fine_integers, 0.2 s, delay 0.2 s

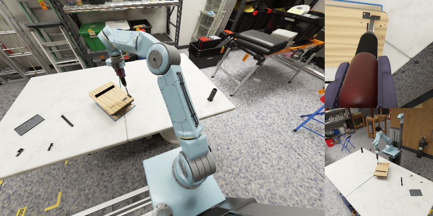R 629 190 282, -5 -3 -100, -65 -76 6, 34. Base. Camera 11 159 673, 59 -21 -78, -34 -94 0
62937,19028,28238,29028,-10665,-560,3381,0,0,0

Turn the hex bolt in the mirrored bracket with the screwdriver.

62998,19174,28152,29282,-10742,-696,2499,0,-1,0
